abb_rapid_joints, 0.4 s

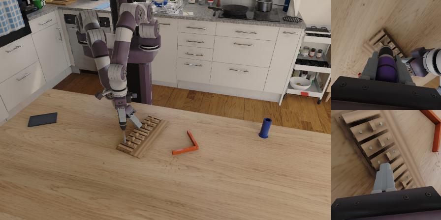R joints -37 69 27 59 91 29 -16, 419 223 36, 1 62 -79, 51 68 54, 0. L joints 1 46 20 70 0 43 113, 544 195 180, 0 0 -100, -91 -41 0, 35. Torso joints 771. Base. Camera 1397 602 876, -79 -19 -58, -23 97 0
T_ROB_R: MoveAbsJ [-37.4,68.6,27.3,58.6,90.7,29.3,-16.1], vmax, fine, tool0;
T_ROB_R: g_MoveTo 0.0;
T_ROB_L: MoveAbsJ [0.8,45.9,20.3,70.5,0.4,43.5,113.3], vmax, fine, tool0;
T_ROB_L: g_MoveTo 35.0;
Set_torso [771.0];
Set_base [0.0,0.0,0.0];

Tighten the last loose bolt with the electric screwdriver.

T_ROB_R: MoveAbsJ [-37.4,69.0,27.2,58.5,90.6,28.9,-15.9], vmax, fine, tool0;
T_ROB_L: MoveAbsJ [2.0,42.9,19.5,71.6,-0.2,46.1,113.9], vmax, fine, tool0;
T_ROB_L: g_MoveTo 25.6;
Set_base [0.0,-0.1,0.0];
